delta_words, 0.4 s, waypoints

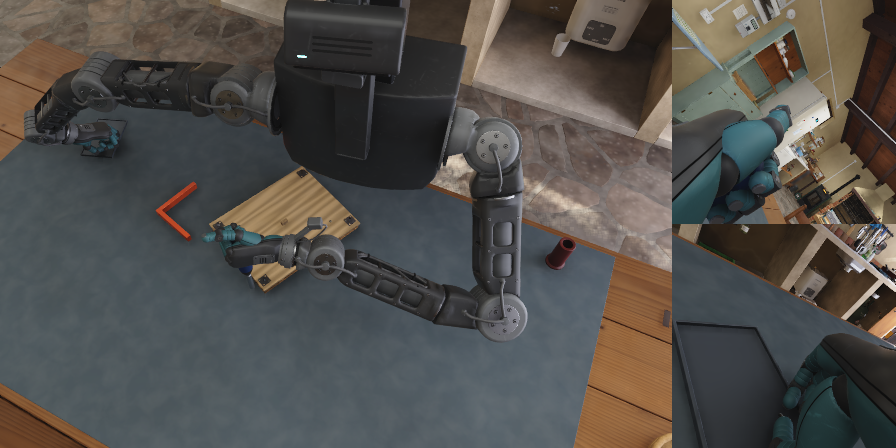R -678 1172 1024, 9 99 6, 81 -10 58, 3, tips 18 34 106, 18 60 108, 6 44 74, -10 40 66. L -229 823 543, -72 -9 69, 69 8 72, 0, tips 55 -100 78, 22 -33 64, 5 -30 62, -11 -29 61. Base. Camera 1172, 0 84 54, 100 0 0

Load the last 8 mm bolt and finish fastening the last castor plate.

R right 1 down 1 tipaway 0 close 3t500504500i501495500m500500499r500500500 L right 0 tipaway 0t500500500i500498499m500495496r500498497
